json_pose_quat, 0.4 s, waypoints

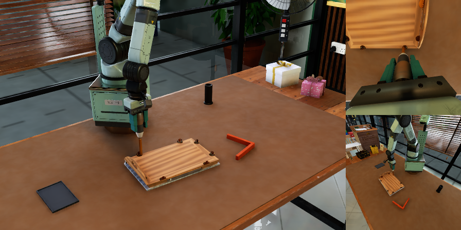R 142 -289 156, -1 2 -100, -65 -76 -1, 37. Camera 485 -1601 875, -14 88 -45, 99 15 -2
{"arm": {"position": [0.142, -0.289, 0.156], "rotation": [0.009, -0.937, 0.348, 0.009], "gripper": 0.037}}

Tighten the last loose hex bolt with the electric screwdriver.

{"arm": {"position": [0.141, -0.289, 0.153], "rotation": [0.009, -0.937, 0.348, 0.008], "gripper": 0.028}}
